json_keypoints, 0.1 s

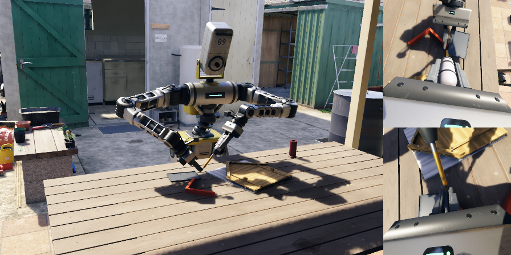R 380 -212 61, 0 67 -74, 100 0 0, 11. L 379 -106 162, 0 -66 -75, -99 8 -7, 32. Base. Camera 1786 -891 666, -88 40 -25, 41 91 3
{"right": {"points": [379.5, -292.0, 150.2, 364.6, -211.5, 61.0, 395.2, -211.7, 61.0]}, "left": {"points": [378.3, -27.2, 252.1, 352.7, -104.3, 159.9, 404.6, -108.3, 163.6]}, "base": [0.0, 0.0, 0.000]}

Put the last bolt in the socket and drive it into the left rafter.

{"right": {"points": [379.3, -294.0, 157.1, 364.3, -213.6, 68.0, 395.0, -213.7, 68.0]}, "left": {"points": [377.2, -19.5, 261.0, 357.8, -96.7, 168.7, 399.9, -99.1, 171.5]}}
